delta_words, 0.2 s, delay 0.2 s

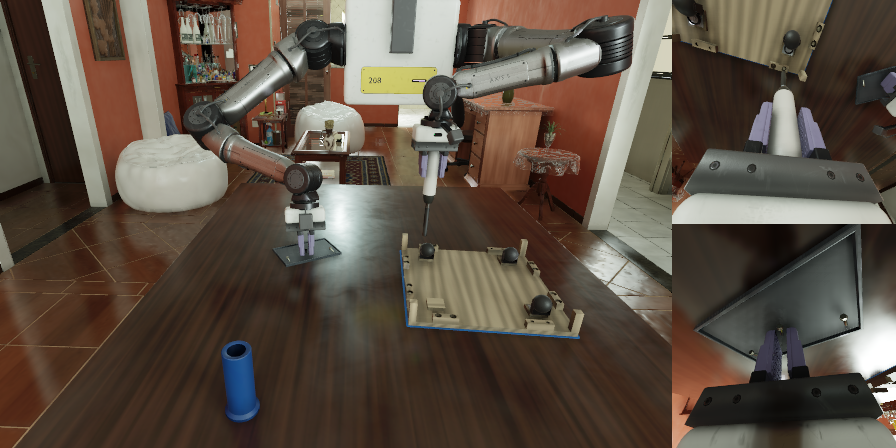R -70 446 901, 3 97 -22, 99 -1 13, 11. L 223 252 921, -1 100 -3, -100 -1 1, 30. Base. Camera 466, 0 39 92, 100 -1 0

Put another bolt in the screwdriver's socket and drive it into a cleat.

R down 1 tipaway 0 close 11 L up 1 close 29 B500500500
